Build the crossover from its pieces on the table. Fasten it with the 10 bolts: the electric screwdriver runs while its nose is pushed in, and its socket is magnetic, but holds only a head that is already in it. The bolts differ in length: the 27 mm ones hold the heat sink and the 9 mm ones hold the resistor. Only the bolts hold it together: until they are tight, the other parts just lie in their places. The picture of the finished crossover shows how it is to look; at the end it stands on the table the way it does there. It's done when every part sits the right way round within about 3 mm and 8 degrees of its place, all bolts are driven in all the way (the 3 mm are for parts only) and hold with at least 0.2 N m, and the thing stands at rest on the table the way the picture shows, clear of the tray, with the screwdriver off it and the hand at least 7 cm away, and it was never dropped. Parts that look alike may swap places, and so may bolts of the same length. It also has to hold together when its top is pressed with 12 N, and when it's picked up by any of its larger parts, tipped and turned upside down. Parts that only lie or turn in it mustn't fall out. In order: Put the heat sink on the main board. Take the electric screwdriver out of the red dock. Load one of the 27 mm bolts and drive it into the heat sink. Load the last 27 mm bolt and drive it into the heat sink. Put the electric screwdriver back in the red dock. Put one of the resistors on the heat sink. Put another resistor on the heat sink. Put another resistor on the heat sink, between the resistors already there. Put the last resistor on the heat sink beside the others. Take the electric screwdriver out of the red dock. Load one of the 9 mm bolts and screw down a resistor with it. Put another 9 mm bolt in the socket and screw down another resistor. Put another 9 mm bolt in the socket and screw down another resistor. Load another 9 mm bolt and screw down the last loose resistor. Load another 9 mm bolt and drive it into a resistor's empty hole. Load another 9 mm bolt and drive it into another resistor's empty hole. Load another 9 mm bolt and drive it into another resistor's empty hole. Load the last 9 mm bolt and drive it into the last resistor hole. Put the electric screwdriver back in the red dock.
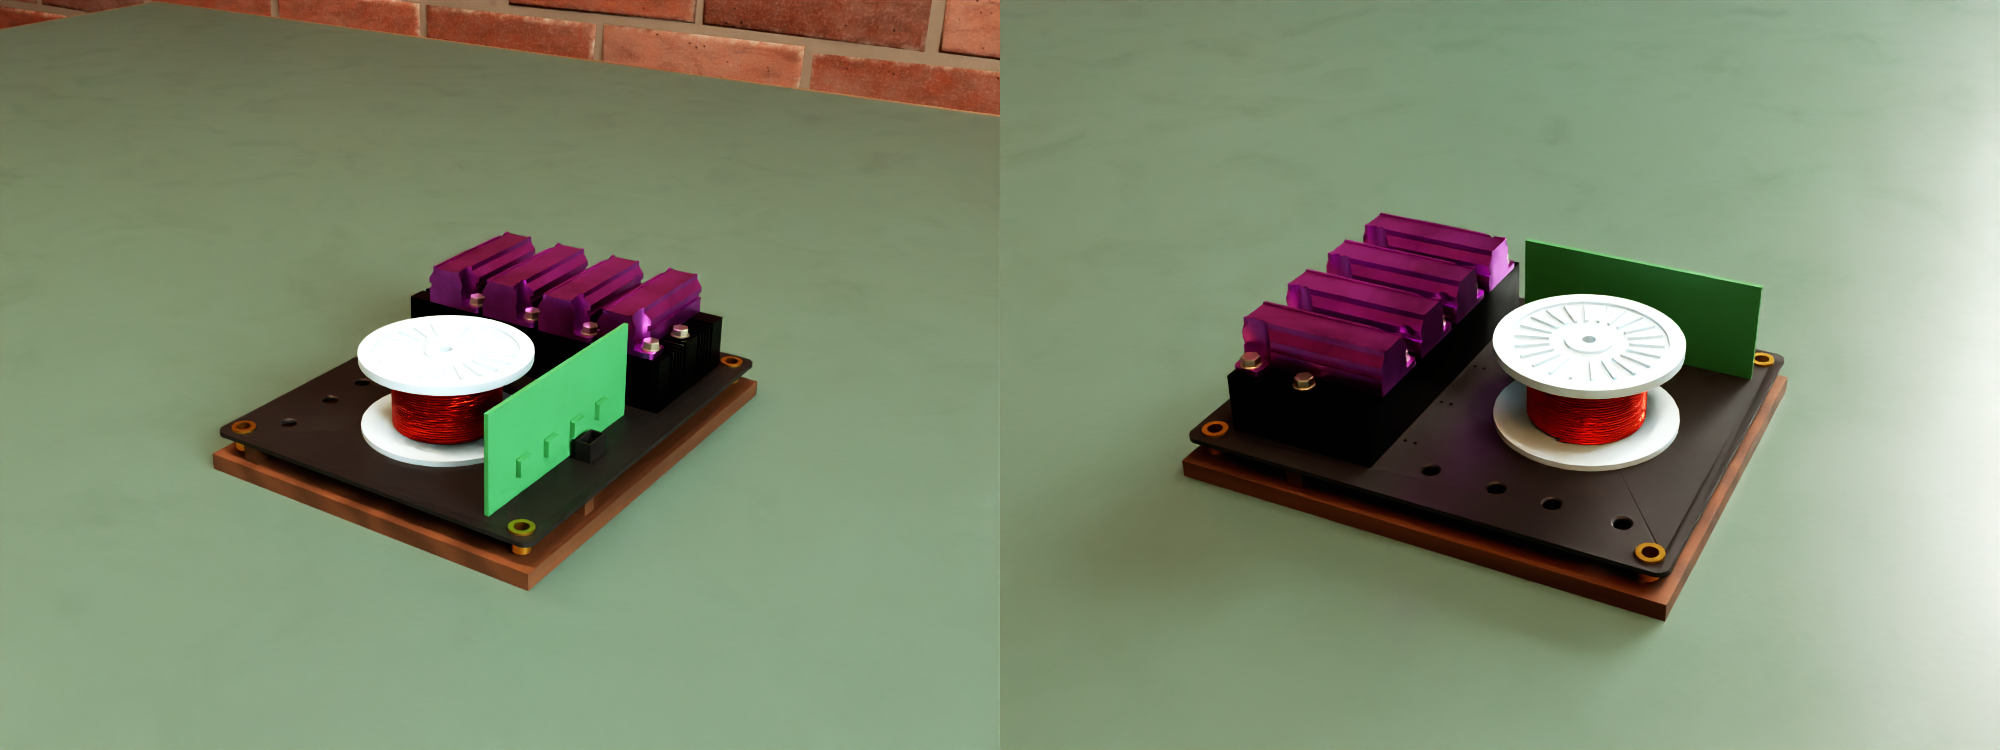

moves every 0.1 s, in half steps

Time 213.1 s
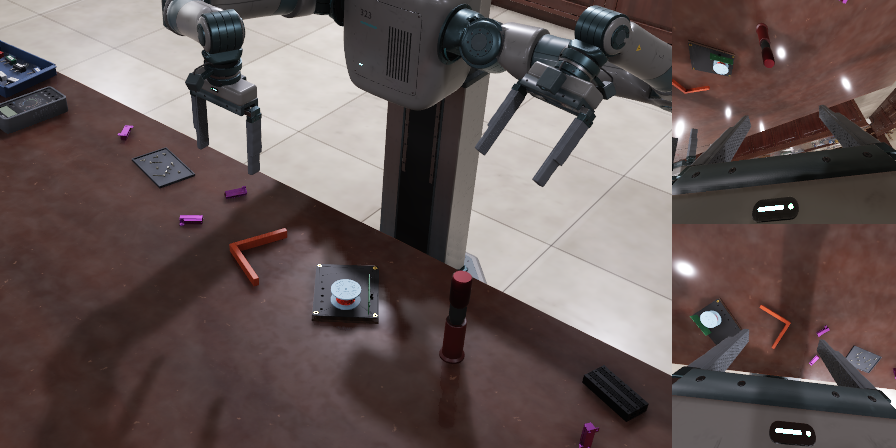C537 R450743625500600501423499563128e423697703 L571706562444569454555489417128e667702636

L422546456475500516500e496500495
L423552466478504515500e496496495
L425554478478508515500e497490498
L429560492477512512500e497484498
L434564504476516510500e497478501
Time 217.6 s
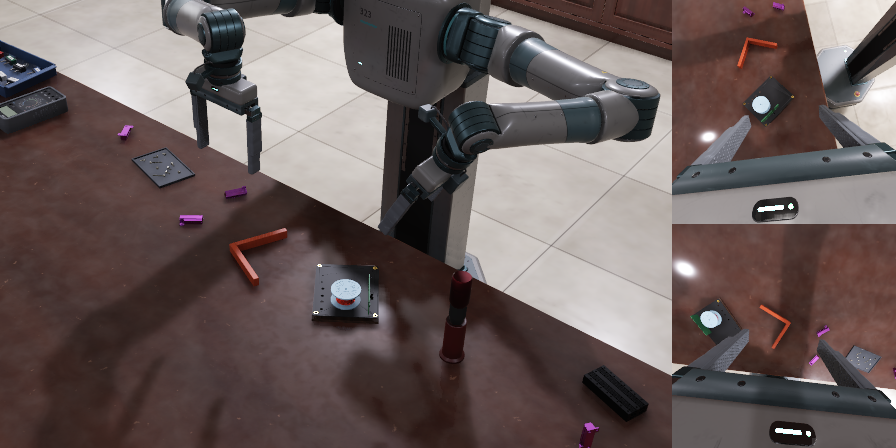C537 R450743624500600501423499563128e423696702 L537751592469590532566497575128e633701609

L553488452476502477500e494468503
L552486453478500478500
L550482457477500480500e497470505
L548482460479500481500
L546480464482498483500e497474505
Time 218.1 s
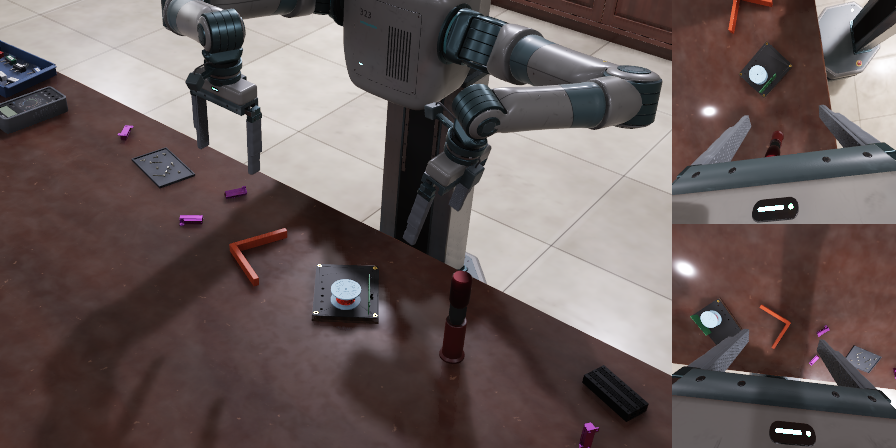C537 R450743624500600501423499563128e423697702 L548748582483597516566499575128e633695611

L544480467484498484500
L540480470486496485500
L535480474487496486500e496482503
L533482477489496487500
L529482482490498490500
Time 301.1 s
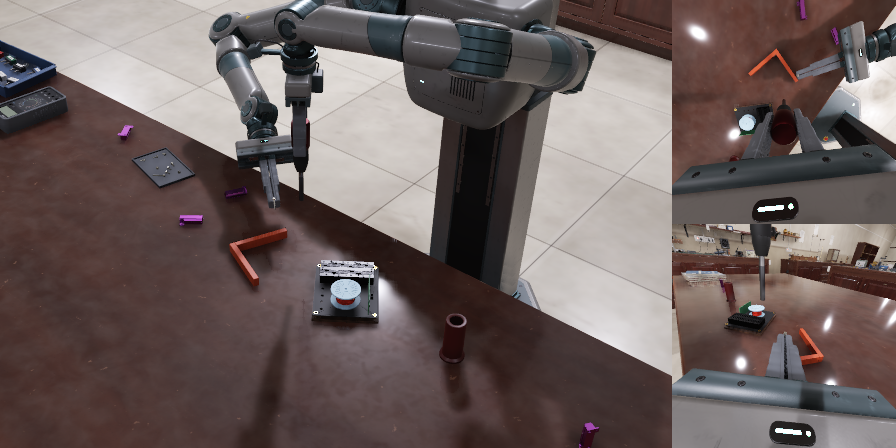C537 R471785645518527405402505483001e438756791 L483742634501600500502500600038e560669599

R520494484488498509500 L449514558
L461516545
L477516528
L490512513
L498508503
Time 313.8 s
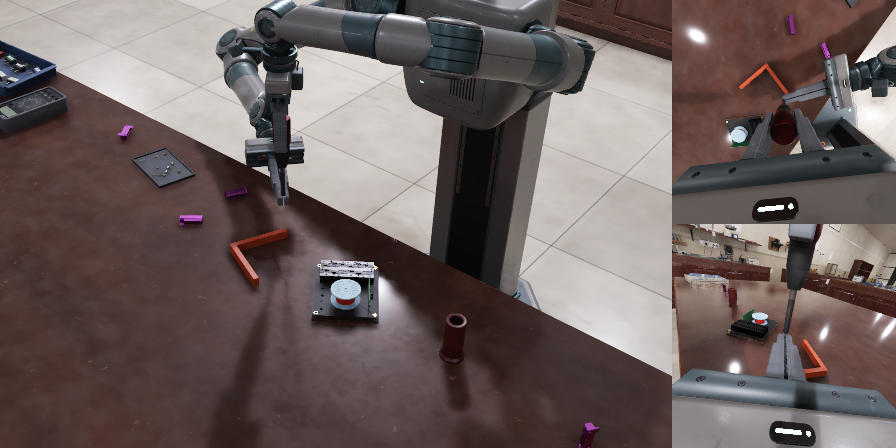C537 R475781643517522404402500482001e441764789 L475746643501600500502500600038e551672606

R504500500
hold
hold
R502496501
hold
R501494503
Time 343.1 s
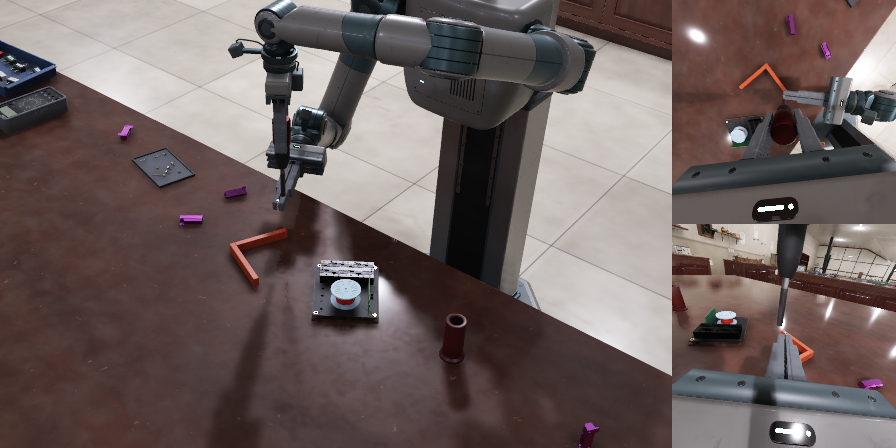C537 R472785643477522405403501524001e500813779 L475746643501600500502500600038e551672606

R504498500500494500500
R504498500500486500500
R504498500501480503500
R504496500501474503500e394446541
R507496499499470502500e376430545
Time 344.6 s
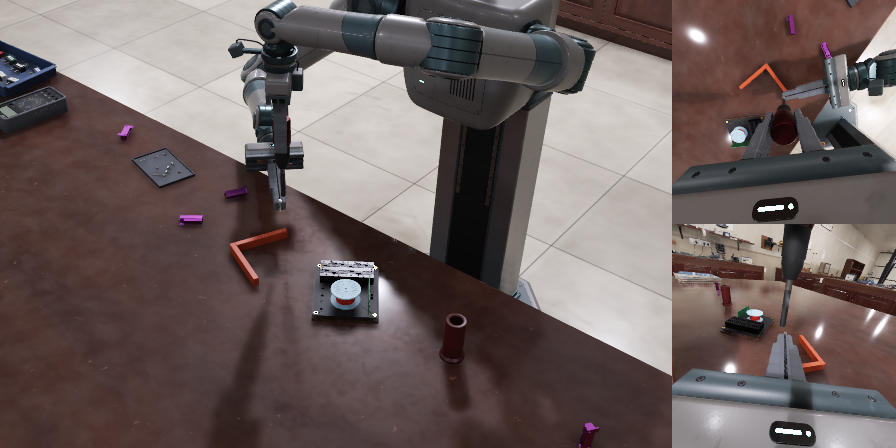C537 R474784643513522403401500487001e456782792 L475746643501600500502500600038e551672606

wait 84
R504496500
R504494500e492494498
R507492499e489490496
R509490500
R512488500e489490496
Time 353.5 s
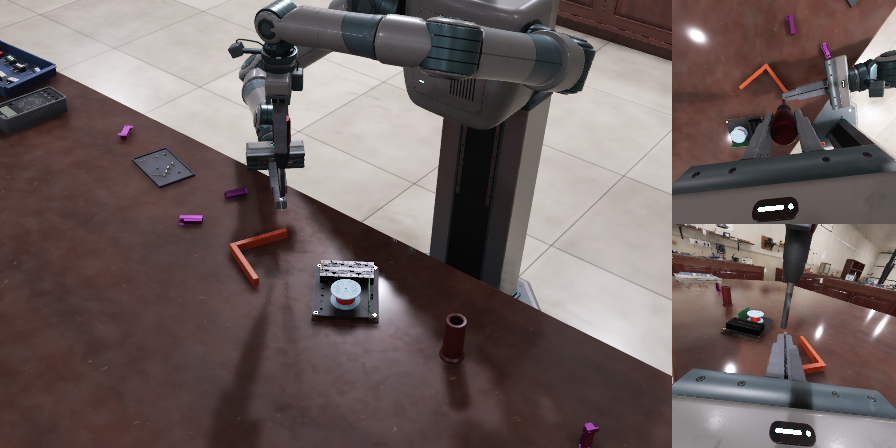C537 R474783643513522403401500487001e455781791 L475746643501600500502500600038e551672606

R511488501
R509488500e486486497
R506490501
R504490500e483484497
R504492500
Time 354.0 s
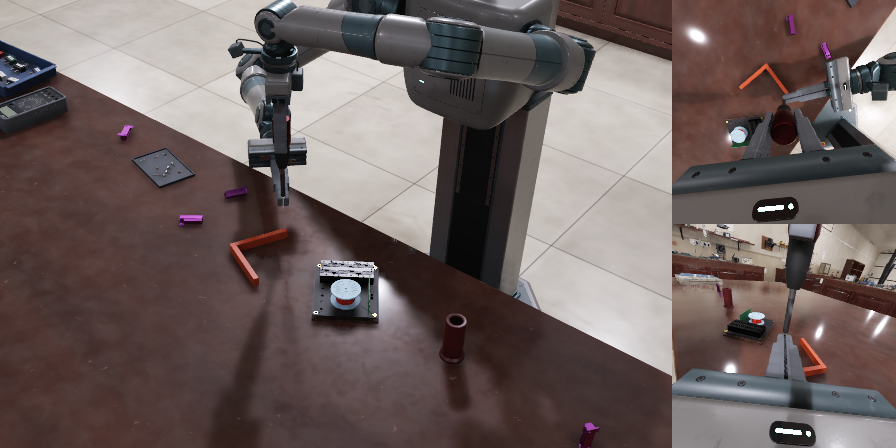C537 R475781643513522403401500487001e453779791 L475746643501600500502500600038e551672606

hold
R503494502
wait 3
R503496499
hold
hold
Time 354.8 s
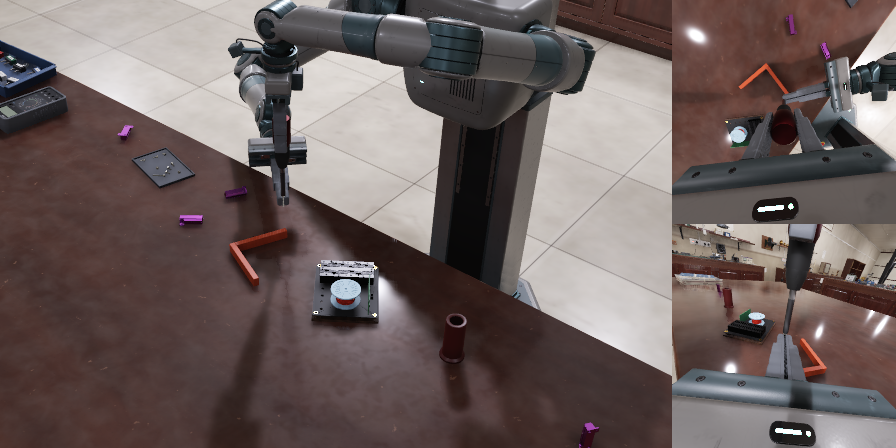C537 R475781643513522403401500487001e452779791 L475746643501600500502500600038e551672606

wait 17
L503498499499502502500
L503498499499504502500
L503498499500510500500
L503498499500514500500
L503498499500518500500
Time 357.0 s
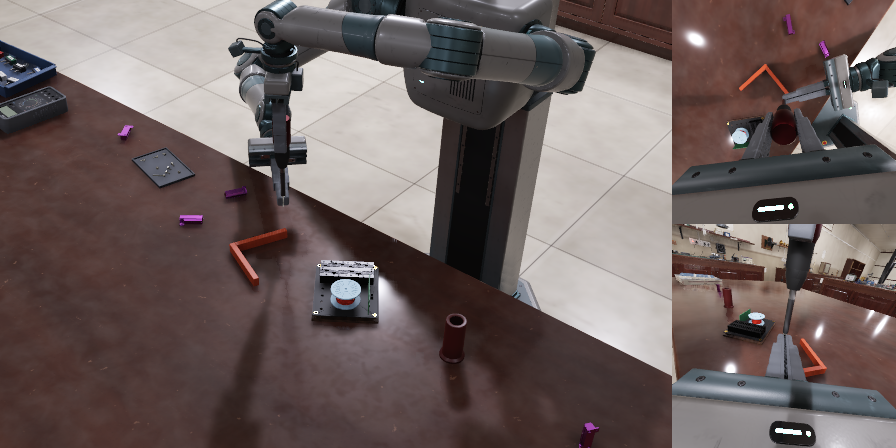C537 R475781643513522403401500487001e452779791 L475746643501600500507500600038e551672606

L503498502499518502500
L503498502499518502500
L503498502499518502500
L503498499500520500500
L503498499500520500500
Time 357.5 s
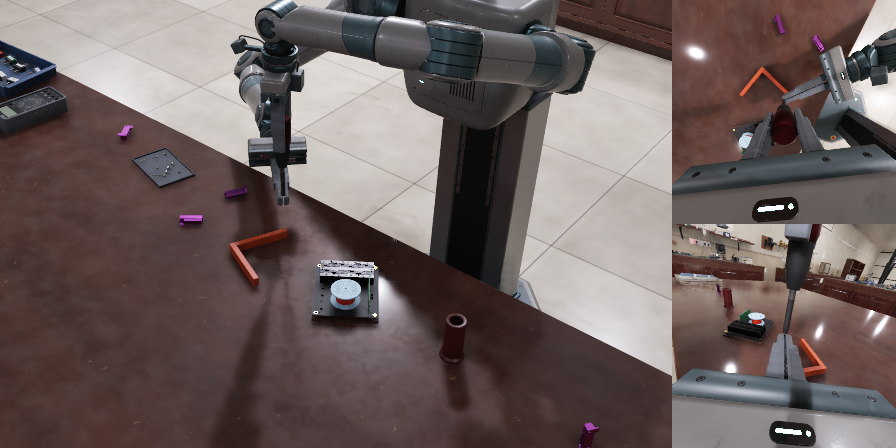C537 R475781643513522403401500487001e452779791 L475746643501600500520500598038e551673606

R502498501 L503498499500518500500
L503498502499518502500
L503498502499516502500
L503496502500512500500
L503496499500508500500
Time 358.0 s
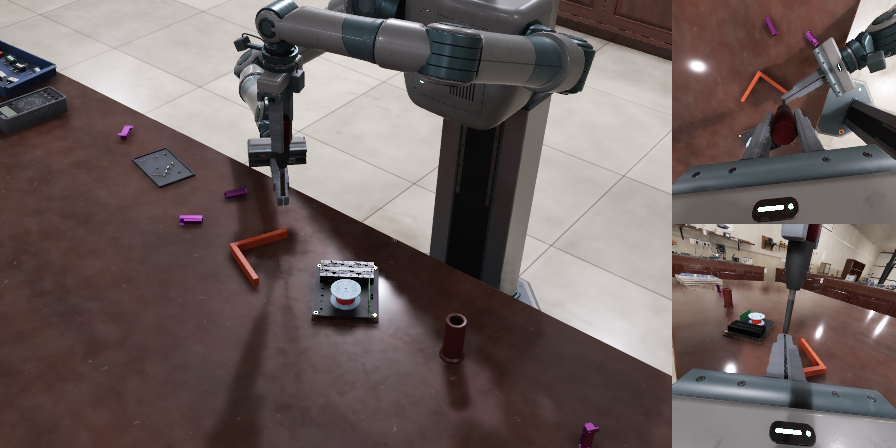C537 R475781643513522403401500487001e452778791 L475746643500600500532500595038e551674605

hold
hold
hold
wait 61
L502498501500504500500
L502498501500508500500
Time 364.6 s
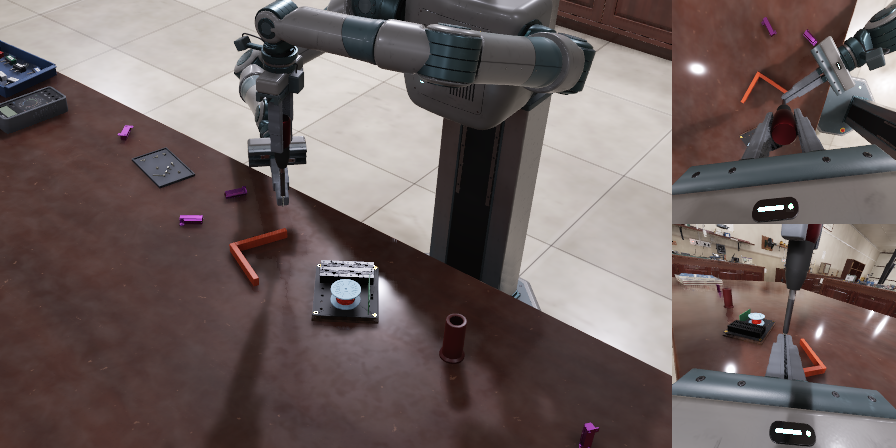C537 R475781643513522403401500487001e452779791 L475746643501600500535500594038e550675605

L502498501499514502500
L502496501499516502500
L503496499499518502500
L503496499500518500500
L503498499499518502500
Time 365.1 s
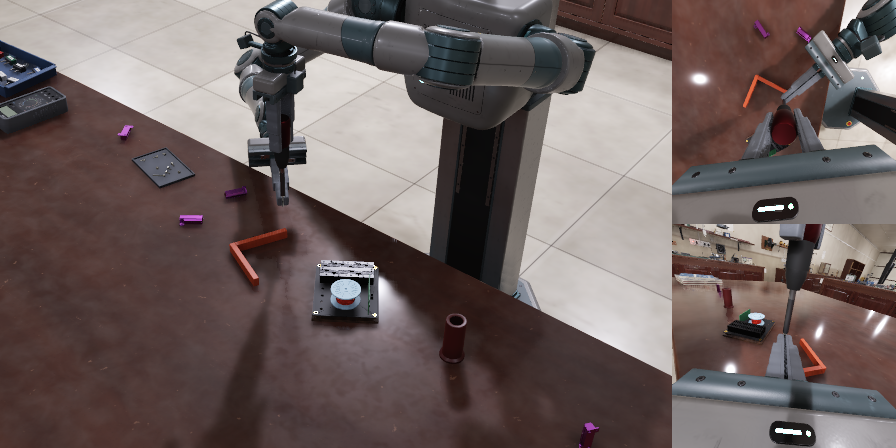C537 R475781643513522403401500487001e452779791 L475746643501600500546500589038e550676605

L503498499499518502500
L503498499499518502500
R503496502 L503496499500518500500
L503498499500518500500
L503498502499518502500
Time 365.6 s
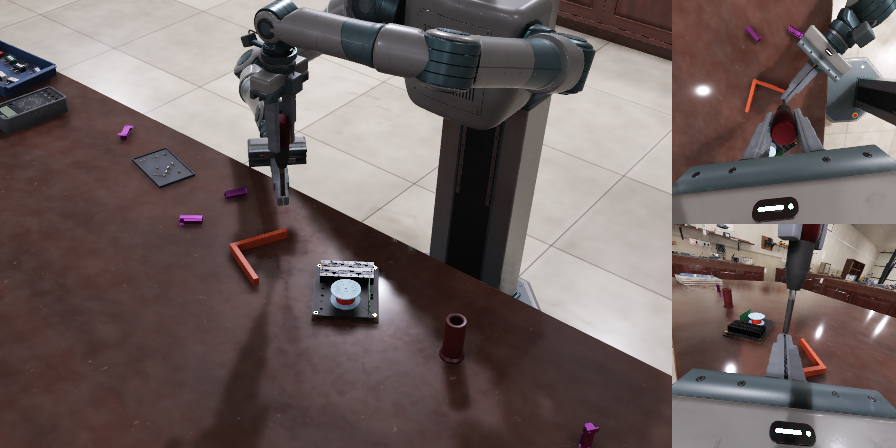C537 R475781643513522403401500487001e452779791 L475746643501600500558499582038e550677604

L504498500497516501500
hold
L503496499499506502500
hold
hold
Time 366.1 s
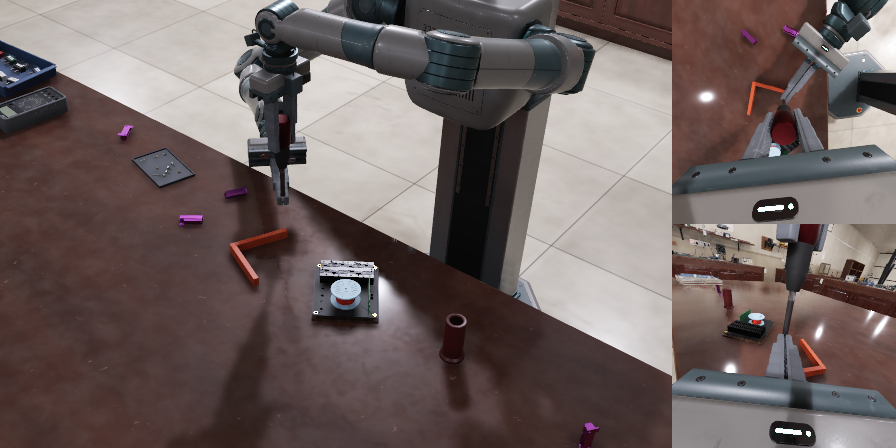C537 R475781643513522403401500487001e452779791 L475746643500600500563500578038e550677604

hold
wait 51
R502498501500500500516
hold
hold
R504498500
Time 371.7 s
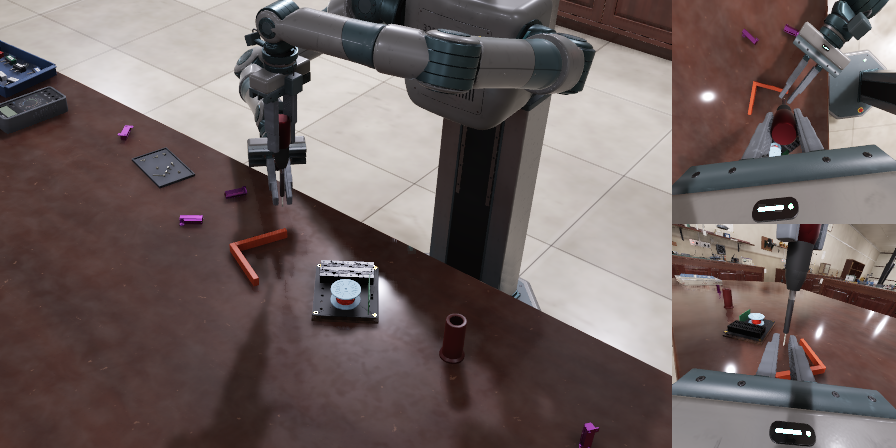C537 R475781643513522403401500487017e452778791 L475746643500600499563501578038e550677604

hold
hold
hold
R502498505 L505496498
R500498512 L506494494
R501498519501500498500 L511494481
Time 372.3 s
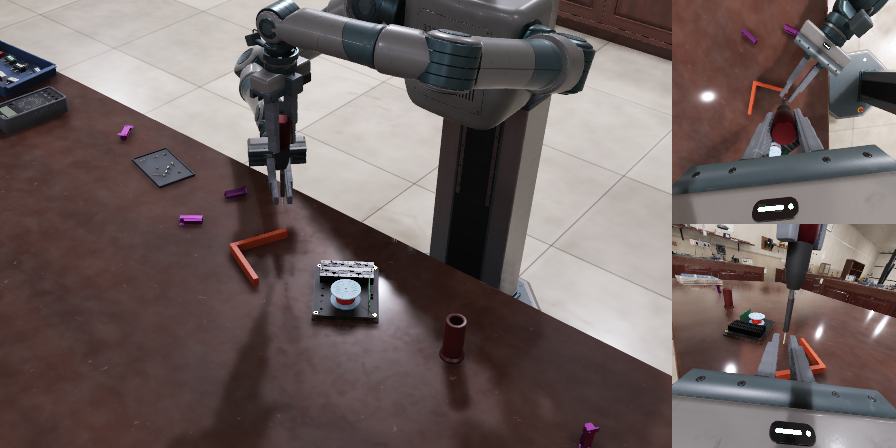C537 R475781644513522403401500487017e452778792 L475746643500600499563501578038e550677604

R503498523503500495500 L517494466
R509498521506500490500 L529498445e533502470
R518498513511502481500 L542504425
R526500499516502472500 L556510410
R533498482519502467500 L567518402
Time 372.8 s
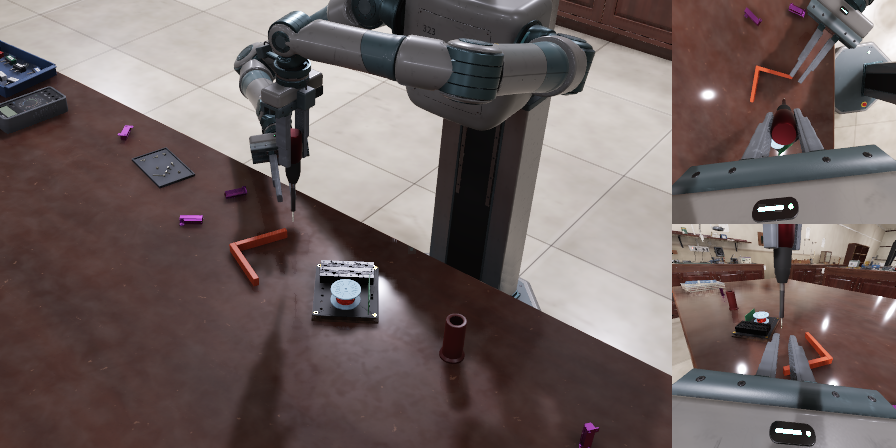C537 R478781647515527405402514488017e452777794 L482747629500600499563501578038e559678596

R539500471521502463500 L571524402501500498500
R544500467524502461500 L570526409
R546502466528502463500 L561526424
R549500466530500464500 L550528439e553518463
R550502464532500468500 L534528460
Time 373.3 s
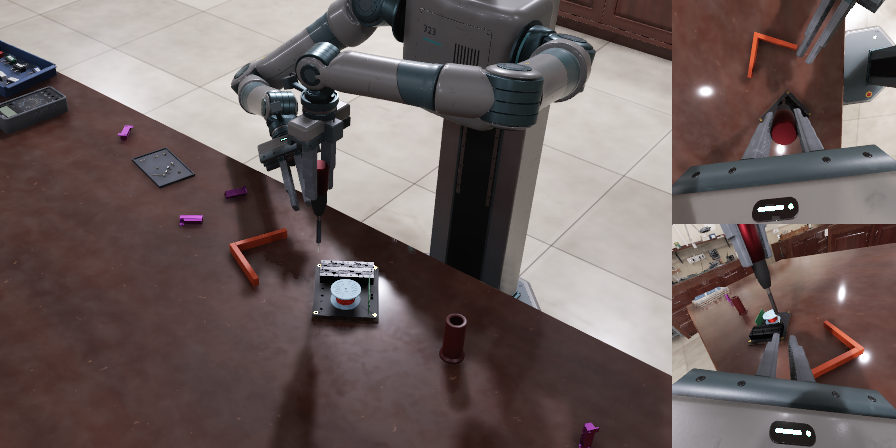C537 R486782640523539411409542495017e451783779 L495754611500600500563500578038e574683585

R551502462535498471500 L522528478
R551504462539500476500 L512524491
R552502460540502481500 L506518497
R553504459542504487500 L503508499
R555504460542506494500
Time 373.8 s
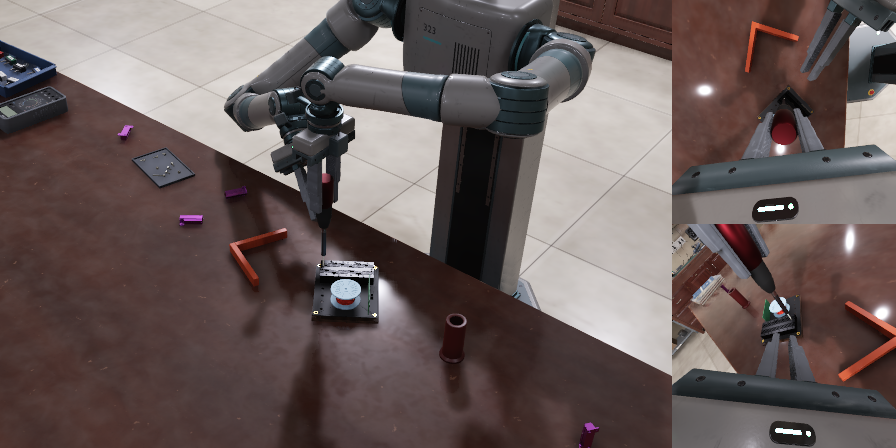C537 R497783631529559425417555511017e449785753 L497759609501600500563500578038e577685582

R553504459542508503500
R549504459540512511500 L503496502
R546504459536516518500
R542504462533520523500
R538502464528522527500e535456345
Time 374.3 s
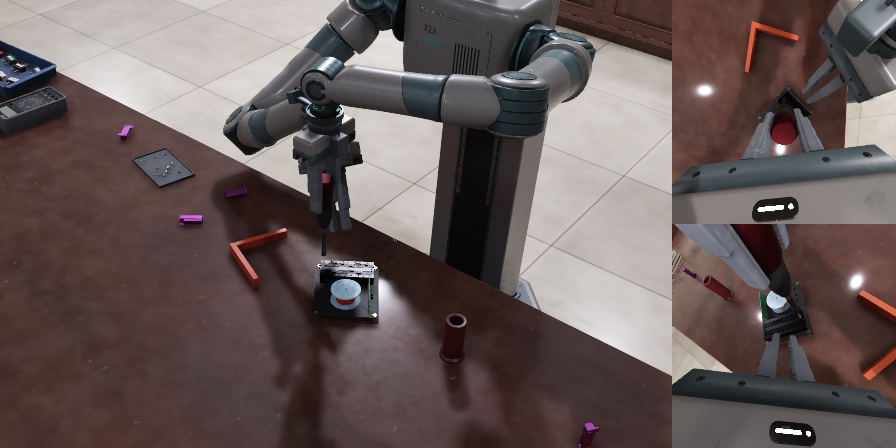C537 R507785622515579441415541533017e452780719 L497759609501600500563500578038e577685582

R535498467524524532500e529442355
R529496468517526535500e525430370
R527494469510526535500e526422381
R522496469507526536500e530422390
R521496471503526536500e537424397
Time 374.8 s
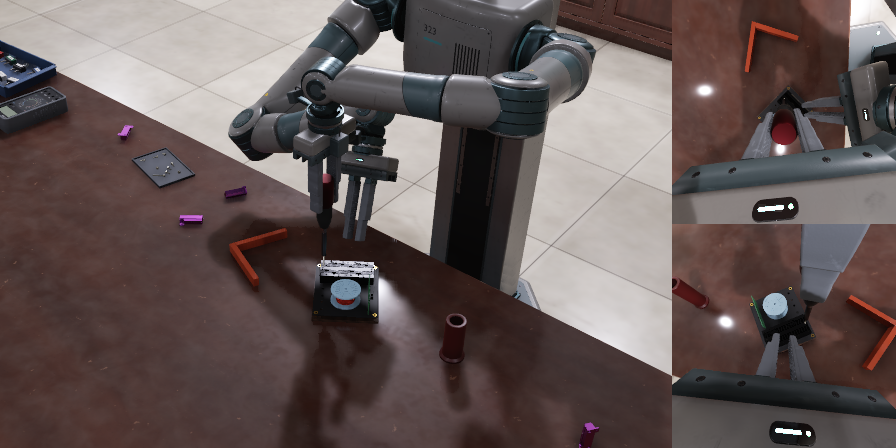C537 R513785615483585450416515553017e458766691 L497759609500600500563500578038e577685582

R516498472502524533500e538428409
R509504475501520531500e532436426
R501514478502514522500e519446451
R496526479501510514500e504454472
R492532482e491460488
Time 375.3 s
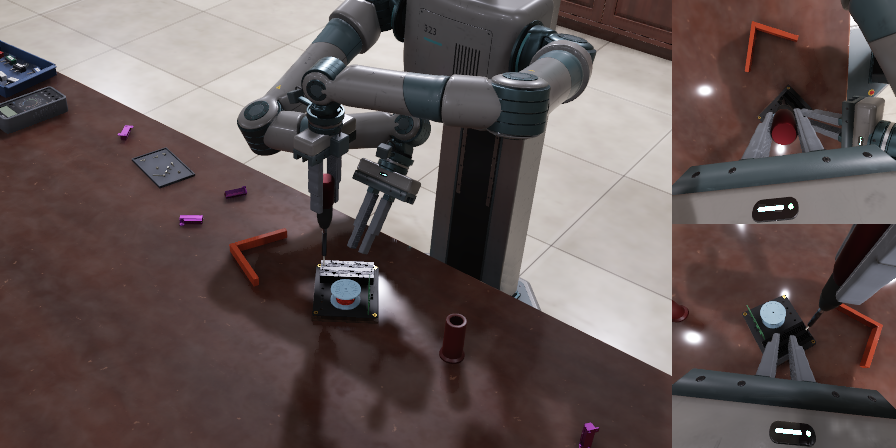C537 R514788609462580454423499563017e465753675 L497759609500600500563500578038e577685582

R490536485e483462497
R490532490e479468500
R492522493e483472502
R495514497
hold
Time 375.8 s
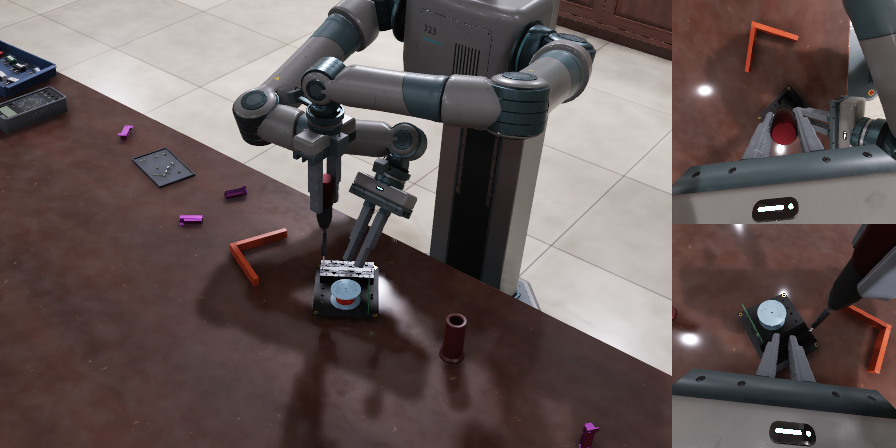C537 R512793607461580454423499563017e462746674 L497759609500600500563500578038e577685582

hold
hold
hold
hold
hold
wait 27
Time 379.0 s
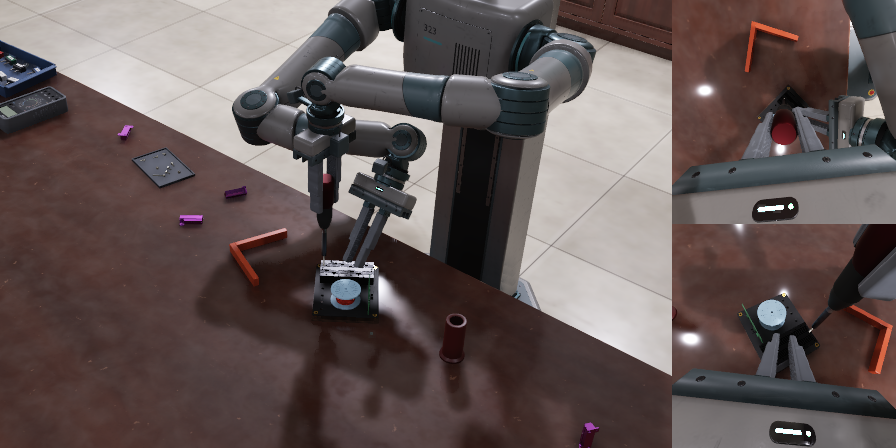C537 R512793607462580454423499563017e462746675 L497759609500600500563500578038e577685582

hold
hold
hold
hold
hold
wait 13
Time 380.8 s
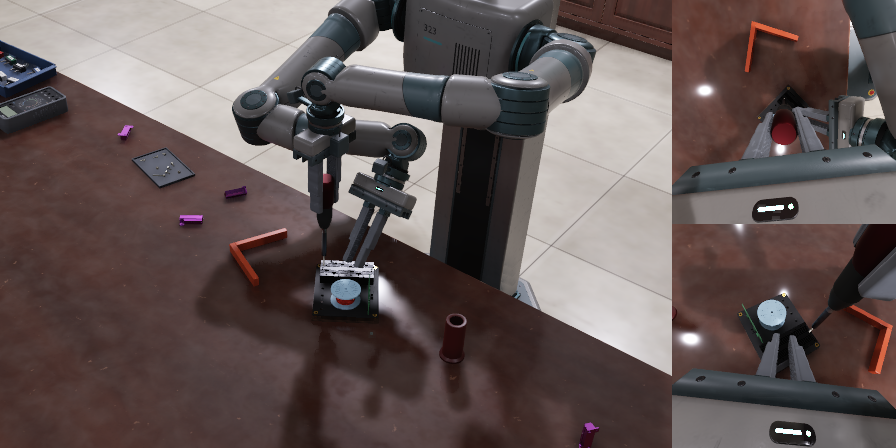C537 R512793607462580454423499563017e462746675 L497759609500600500563500578038e577685582

hold
hold
hold
hold
hold
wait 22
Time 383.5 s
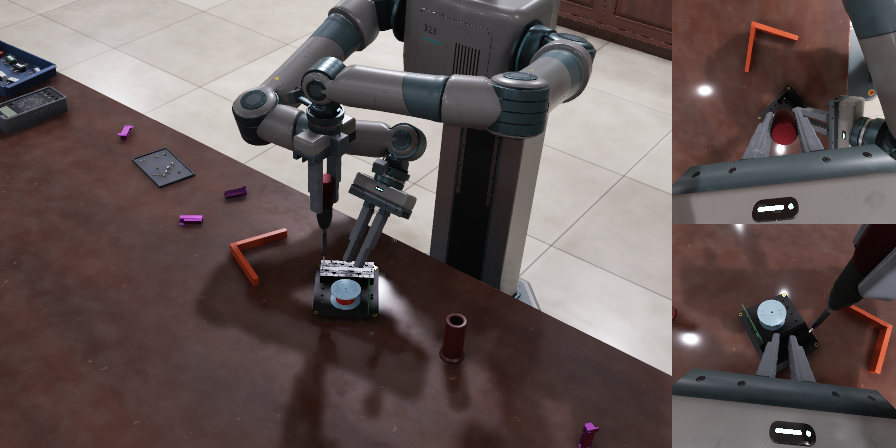C537 R512793607462580454423499563017e462746675 L497759609500600500563500578038e577685582

hold
hold
hold
hold
hold
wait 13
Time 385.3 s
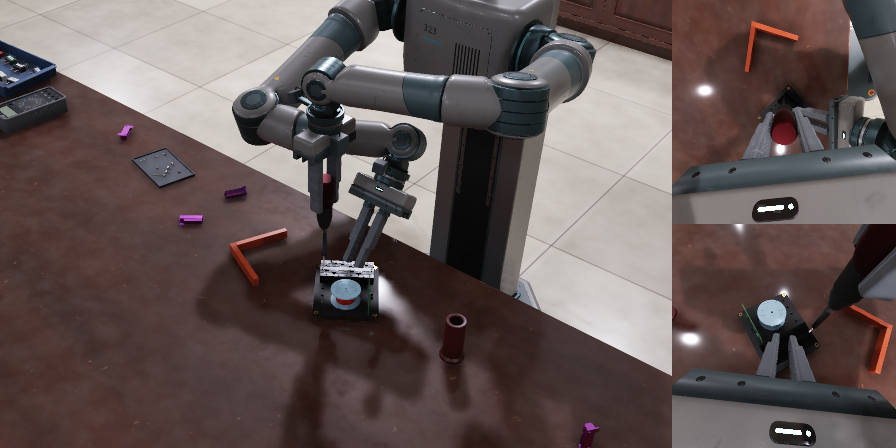C537 R512793607462580454423499563017e462746675 L497759609500600500563500578038e577685582

hold
hold
hold
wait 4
R501500503e494488499 L498500503
R501502503e492480498 L498502503
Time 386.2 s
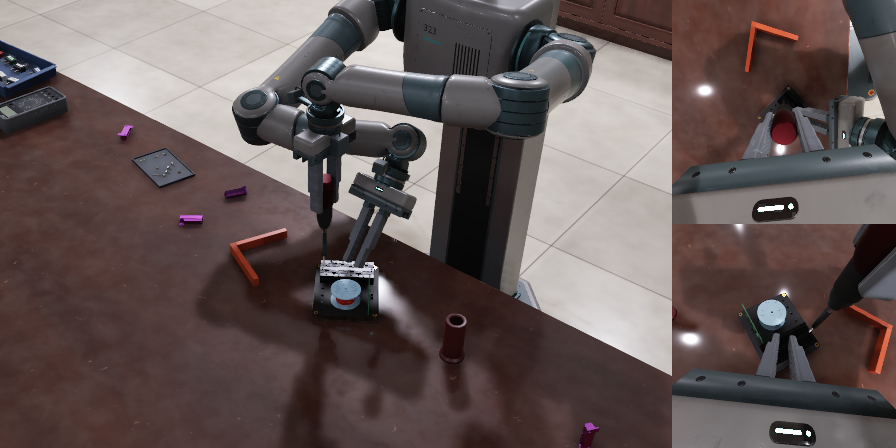C537 R512794607462580454423499563017e462746675 L497759609500600500563500578038e577685582

R500506504e492476498 L498504503
R498508503e492478498 L499504502
R498508503e492478498
Re493478496 L501502503
R501504503e495476497
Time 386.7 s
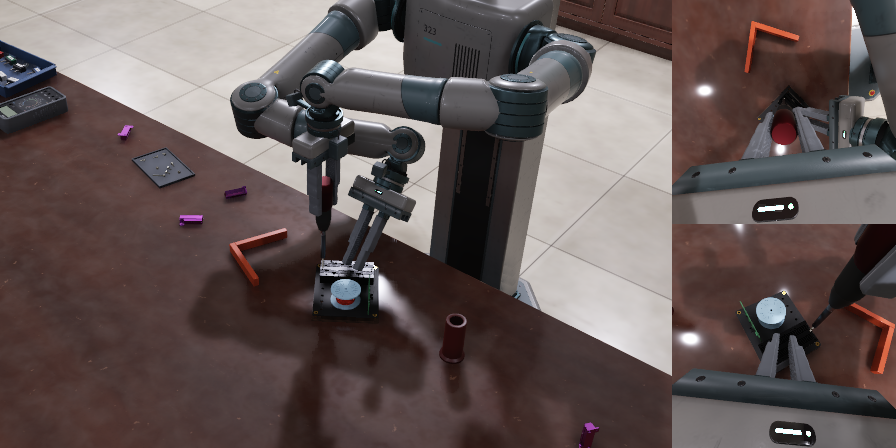C537 R511795607462580454423499563017e461741674 L497760609500600500563500578038e576686582

R501504503e496476495 L501500503
Re496476495
R499502502e496476495
R502502501e497476496
R501502503e497478496 L501496503
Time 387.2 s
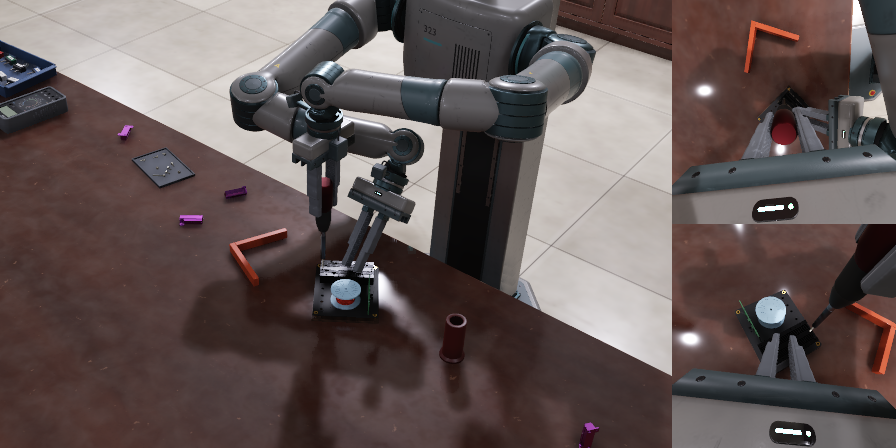C537 R511796607462580454423499563017e460735672 L496761609500600500563500578038e576687582

R501502503
R501504503
R501504503500500500500
hold
hold
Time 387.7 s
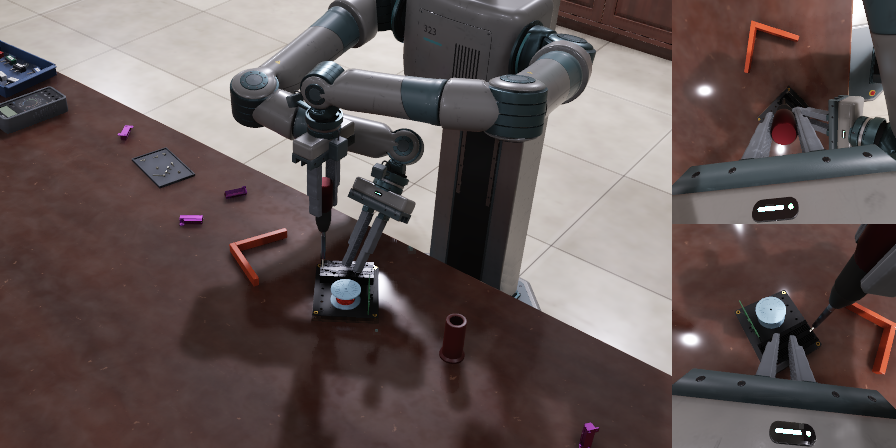C537 R511796607461580453423500563017e460733672 L497761609500600500563500578038e576687582

hold
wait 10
L502498501
L502504501
L501512503
L501522503
